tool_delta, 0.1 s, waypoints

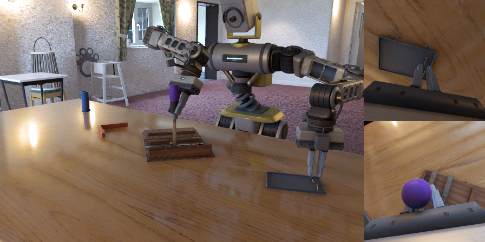R -25 234 1016, -40 85 -35, -66 0 75, 29. L 361 352 778, 0 100 0, 98 0 -20, 11. Base. Camera 1151, 0 26 97, 100 0 0

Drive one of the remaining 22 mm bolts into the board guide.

R499500502500499500471 L500500500498500500500 B500500500
